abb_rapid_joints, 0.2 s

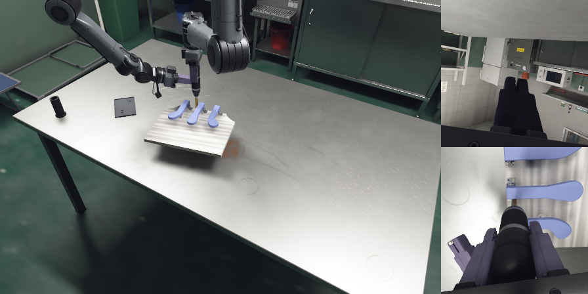R joints -17 14 -43 108 18 -86 -78, 227 -70 251, 0 1 -100, -97 -26 0, 36. L joints 2 19 -66 57 12 28 19, 326 3 162, 58 -75 -31, 79 61 0, 2. Torso joints 759. Base. Camera -762 -586 900, 68 28 -68, 39 -92 1
T_ROB_R: MoveAbsJ [-17.4,14.0,-43.4,108.2,17.9,-85.6,-77.9], vmax, fine, tool0;
T_ROB_R: g_MoveTo 36.0;
T_ROB_L: MoveAbsJ [1.7,18.9,-65.5,57.3,11.9,28.5,19.0], vmax, fine, tool0;
T_ROB_L: g_MoveTo 1.6;
Set_torso [758.9];
Set_base [0.0,0.0,0.0];

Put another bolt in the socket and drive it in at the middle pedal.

T_ROB_R: MoveAbsJ [-17.4,14.0,-43.5,107.7,18.0,-85.0,-77.7], vmax, fine, tool0;
T_ROB_R: g_MoveTo 0.0;
T_ROB_L: MoveAbsJ [1.7,19.0,-65.6,57.6,11.8,28.0,18.9], vmax, fine, tool0;
T_ROB_L: g_MoveTo 0.1;
Set_base [0.0,0.1,0.0];
